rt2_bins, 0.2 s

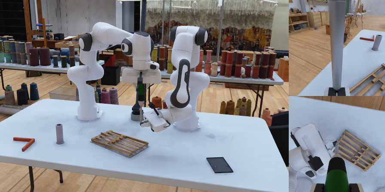R 539 144 386, 0 0 -100, 15 -99 0, 32. L 535 154 190, 50 -85 -19, -86 -51 0, 1. Camera 1976 465 808, -93 -20 -30, -21 98 2

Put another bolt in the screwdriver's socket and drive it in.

0 128 128 128 128 128 99 254 128 128 128 128 128 128 255
